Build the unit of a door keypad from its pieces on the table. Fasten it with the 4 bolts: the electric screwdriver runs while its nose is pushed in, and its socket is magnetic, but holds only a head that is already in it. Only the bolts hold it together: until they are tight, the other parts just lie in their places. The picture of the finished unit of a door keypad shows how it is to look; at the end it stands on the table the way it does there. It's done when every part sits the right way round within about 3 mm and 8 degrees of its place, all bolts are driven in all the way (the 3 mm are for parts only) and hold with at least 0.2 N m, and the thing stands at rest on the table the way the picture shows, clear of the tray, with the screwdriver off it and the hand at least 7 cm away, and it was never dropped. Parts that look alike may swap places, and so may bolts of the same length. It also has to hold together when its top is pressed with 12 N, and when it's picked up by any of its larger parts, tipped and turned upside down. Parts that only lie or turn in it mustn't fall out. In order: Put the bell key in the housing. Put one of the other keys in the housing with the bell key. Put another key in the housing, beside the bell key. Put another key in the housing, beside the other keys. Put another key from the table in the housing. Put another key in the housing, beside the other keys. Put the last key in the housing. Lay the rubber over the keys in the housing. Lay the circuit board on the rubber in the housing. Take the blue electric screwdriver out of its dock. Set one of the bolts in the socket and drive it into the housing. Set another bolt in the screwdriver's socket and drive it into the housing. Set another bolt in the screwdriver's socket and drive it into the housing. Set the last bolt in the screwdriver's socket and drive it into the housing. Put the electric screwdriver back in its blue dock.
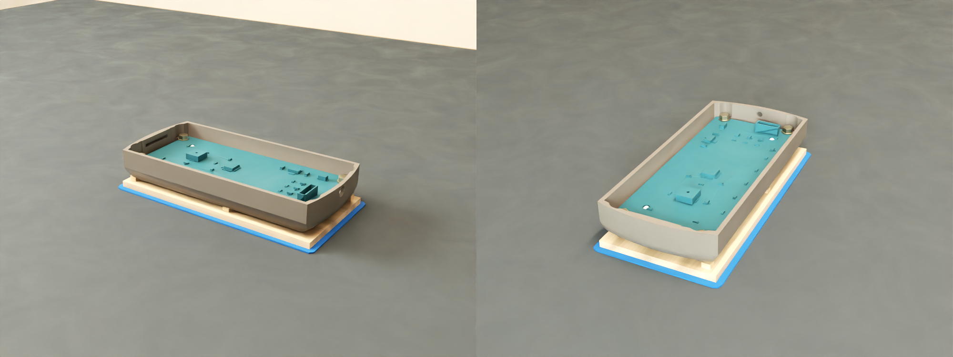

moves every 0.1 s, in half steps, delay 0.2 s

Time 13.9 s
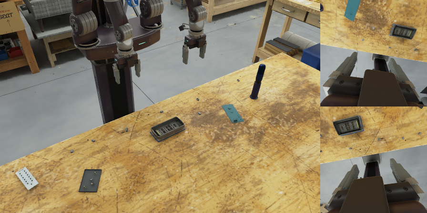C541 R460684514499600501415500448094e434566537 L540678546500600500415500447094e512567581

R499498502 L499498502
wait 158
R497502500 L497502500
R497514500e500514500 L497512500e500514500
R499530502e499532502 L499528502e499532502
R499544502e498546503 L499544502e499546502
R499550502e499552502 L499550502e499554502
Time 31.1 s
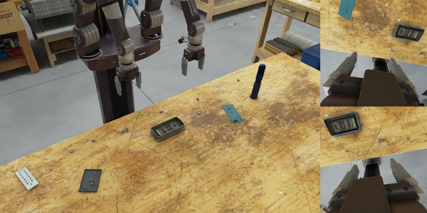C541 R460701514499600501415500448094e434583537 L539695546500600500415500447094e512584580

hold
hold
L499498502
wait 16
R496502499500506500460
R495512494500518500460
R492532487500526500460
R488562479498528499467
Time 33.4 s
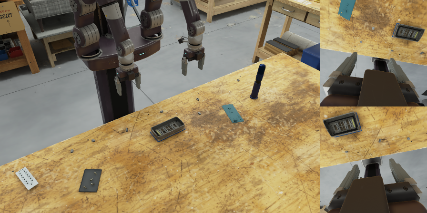C541 R459701514499600501413500451074e434583537 L540695546500600500415500447094e512584580

R486586475498528499500
R486596475498526499500
R487598476498522499500
R484602478498522499500
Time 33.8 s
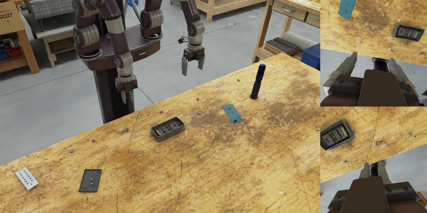C541 R457716509499600501405500469026e440592528 L540695546500600500415500447094e512584580

R482598480498522499500
R484594478498522499500e511590457
R490584480498524499500e501584474 Le501500498
R492564487498522499500
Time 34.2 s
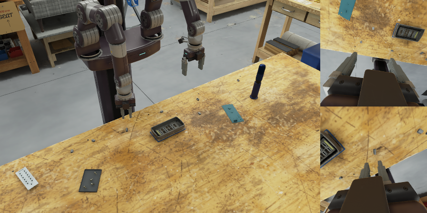C541 R454738505499600502401499485026e446610515 L540695546500600500415500447094e512584580

R495538497498518499500e498540496
R497520500 Le501504498
Re498504503
hold
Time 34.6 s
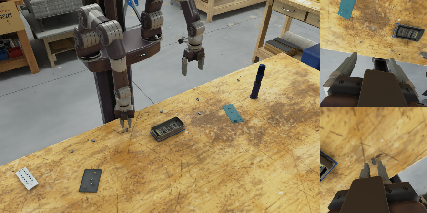C541 R453751502499600502400499500026e446624511 L540695546500600500415500447094e511584581

hold
hold
hold
hold
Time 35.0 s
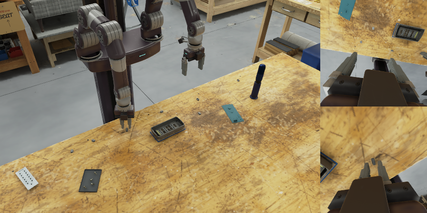C541 R453751502500600501400500500026e446625511 L540695546500600500415500447094e511584581

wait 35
R496502499
R489508495499494502500
R486512495497492500500
R491512499
R496510499
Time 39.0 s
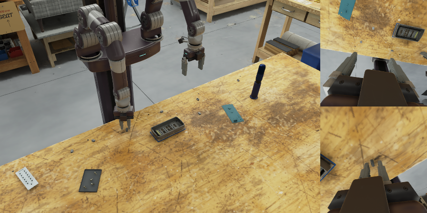C541 R452752501499600501400499497026e445626510 L540695546500600500415500447094e511584581

R494504501
R490498500500500500500
R487498501
R488496499
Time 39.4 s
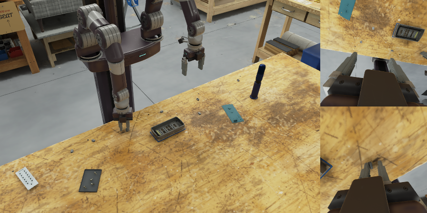C541 R451754501499600500400499496026e444628510 L540695546500600500415500447094e511584581

R492492501
R499490502
R512492501
R519496501
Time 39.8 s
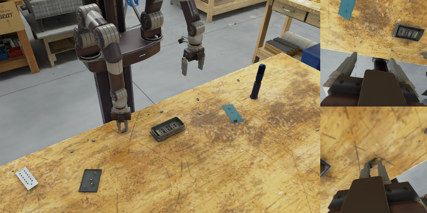C541 R449753501500600500400500497026e443627510 L539695546500600500415500447094e511584581

R513498502
hold
hold
hold
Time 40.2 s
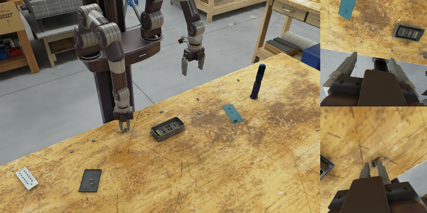C541 R452752501499600500400499497026e445626510 L540695546500600500415500447094e511584581

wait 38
R499498502500500500494
R499502502
R500508503
R500510503500502500500
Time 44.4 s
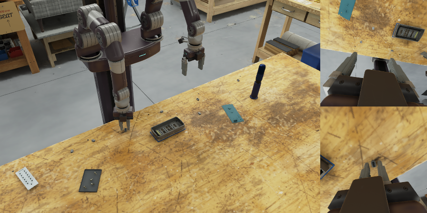C541 R452752501499600500400499497019e445626510 L540695546500600500415500447094e511584581

R499508502e498512503
R499506502 Le501500498
R500506500e497508505
R500506500 Le503498495
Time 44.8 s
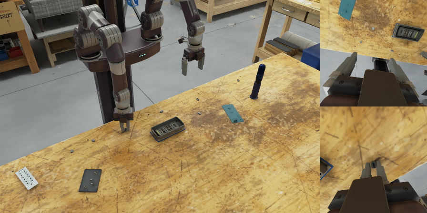C541 R452754501499600501400499497020e445628510 L540695546500600500415500447094e511585581

R499506502
R500502500
R499506502
R497504500
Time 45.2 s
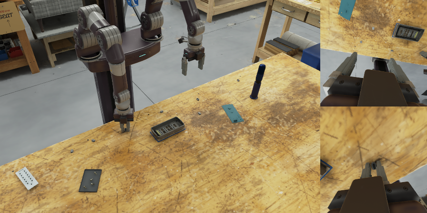C541 R452756501499600500400499497020e445630511 L540694546500600500415500447094e511584581

R497504500 L499498502
R499498502
hold
hold
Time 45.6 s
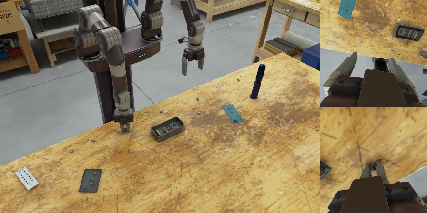C541 R452757501500600500400500497020e445631510 L540695546500600500415500447094e511584581

hold
hold
hold
hold
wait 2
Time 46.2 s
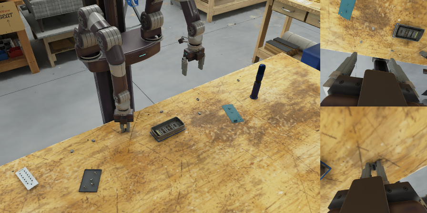C541 R452757501499600500400499497020e445631510 L540695546500600500415500447094e511584581

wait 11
R497496500
R497494500
R497494500
R497494500e493498507
Le500500500
hold
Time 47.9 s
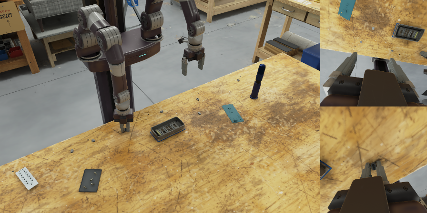C541 R452756501499600500400499497020e445630511 L540695546500600500415500447094e511584581

R499498502
hold
hold
hold
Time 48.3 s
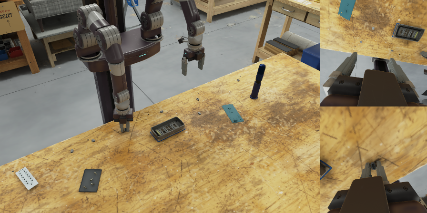C541 R451756501499600500400499497020e444630511 L540695546500600500415500447094e511584581

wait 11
R500498503
hold
hold
hold
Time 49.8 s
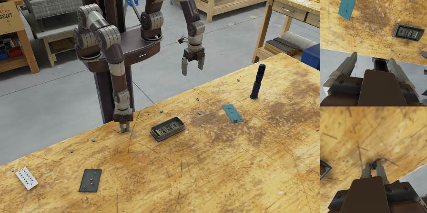C541 R452755501499600500400499497020e444630511 L540695546500600500415500447094e511584581

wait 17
R500498500500500500495
hold
hold
hold
R499500502500500500485
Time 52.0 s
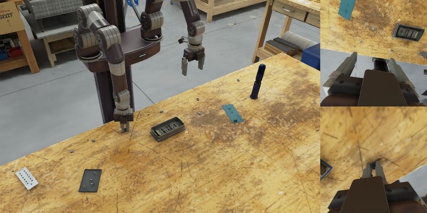C541 R452755501499600501400499497015e444630511 L540695546500600500415500447094e511584581

hold
hold
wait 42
Re506500492
R499498502 L500498500e500500500
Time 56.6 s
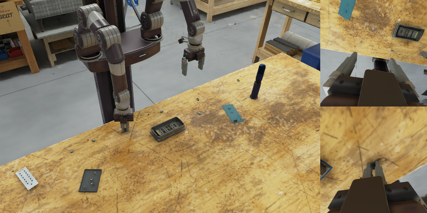C541 R452755501499600501400499497013e444630511 L540695546500600500415500447094e511584581

R500484497e503484492 L510490490496500495500
R503466492498500499500e504466491 L521482478494498488500e492500504
R513464475491496491500e509464477 L538494458488498479500
R520472465486490485500 L550516440483498473500e506526477
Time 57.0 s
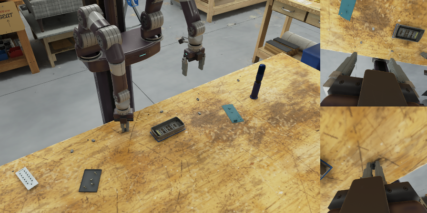C541 R452755501499600501400499497013e445628510 L540695545500600500415500447094e512584581

R528472451480488483500 L558526429477498471500
R530476445477488484500 L561532428473498473500
R538470446477488481500 L555526434467500481500
R545470454482486477500 L548530441464502489500
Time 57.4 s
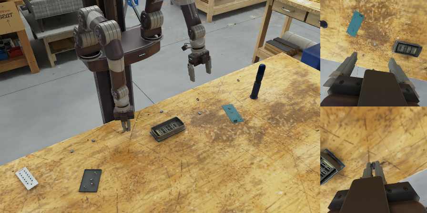C541 R456748493508599491401507491013e445622508 L551697533519598488417509445094e513588576

R554468465490484473500 L542526444461504489500e544526470
R557472482497482470500 L534522446461504489500
R555476495501482471500 L516518450461506492500
R551478505504482471500 L498514452461508496500
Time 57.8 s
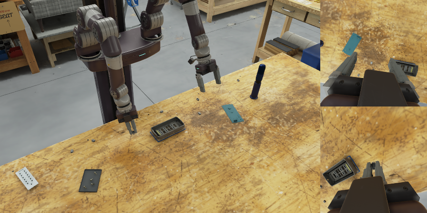C541 R466741483525595481405521479013e443619506 L562703519529589465417504444094e520594570

R547474509505480472500 L481506452462510502500
R546474515505478472500 L466508451465514507500
R540474519506478475500 L455508453469518512500
R535474523507478473500 L443508456473520520500
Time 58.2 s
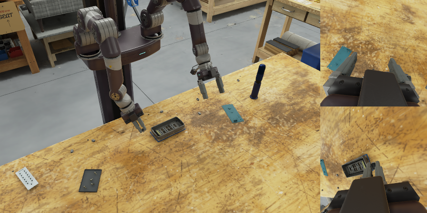C541 R478736482546588487415540467013e442618503 L563706508528575441414491449094e526601566

R530474527509478474500 L435510463478524524500
R526476536510478475500 L430512467483526524500
R521476540510478475500 L427510475487526525500
R515478540509476477500 L426510484490528527500
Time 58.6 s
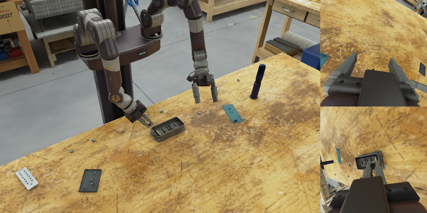C541 R486731487563578500430557457013e441619500 L552709498510565425411472465094e529607562

R511478543509476477500 L427510492492528529500
R509478543510476475500 L432508498493528527500
R507480542510478475500 L436506503493528527500
R504480540510478475500 L438506507493528527500
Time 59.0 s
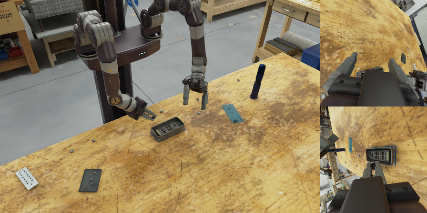C541 R490727494573567514446569451013e440621498 L538711494486559421412455482094e531613559

R502480536509478474500 L440504511493528527500
R499480532509478474500 L442502515496528526500
R497480528507480473500 L447500519496528526500
R496480522508482471500 L449500520493528527500
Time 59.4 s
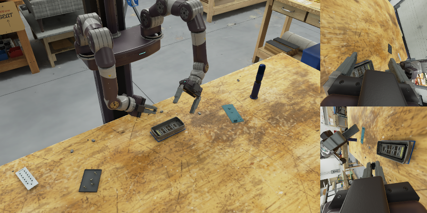C541 R491722503580550533471581449013e438625496 L523713494457549424423437504094e534620557

R496484512508484471500 L453498521492528529500
R497488505507486470500 L458498521492526529500
R497490500506490467500 L465496522489524529500
R497488498506492467500 L470496518486522530500
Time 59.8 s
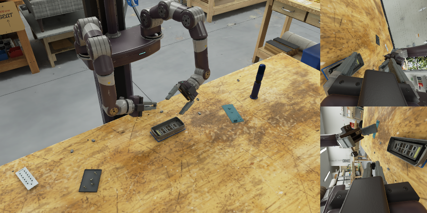C541 R491718507583534545491587451013e436633493 L514713497437537432436425519094e536628555

R500486497506496467500 L478494514486518530500e512564487
R505488496507500470500 L481492509486514530500
R521492505504500481500 L474494501490510525500
R536496518 L466498493494506515500
